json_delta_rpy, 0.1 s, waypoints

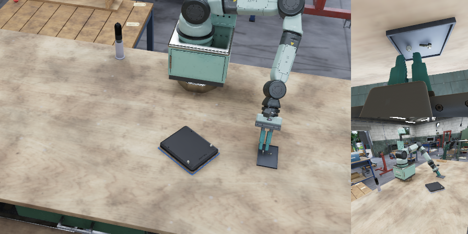R 388 318 35, 66 -2 -76, 2 100 0, 12. Camera 1547 169 1249, -71 -12 -69, -20 98 3

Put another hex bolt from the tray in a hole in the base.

{"arm": {"position": {"x": 3.4, "y": 0.6, "z": -10.9}, "rotation": {"roll": 0.3, "pitch": -1.8, "yaw": 0.0}}}
